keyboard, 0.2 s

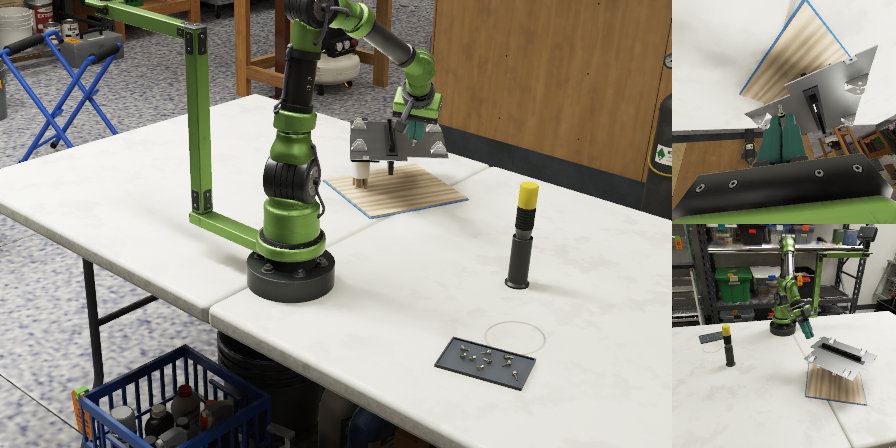R 194 666 1876, 7 83 56, -97 -8 25, 7. Camera 1618, 1 43 90, 100 -3 0

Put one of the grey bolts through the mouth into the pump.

> a11 r11 w45 i2 q3 l1 x7
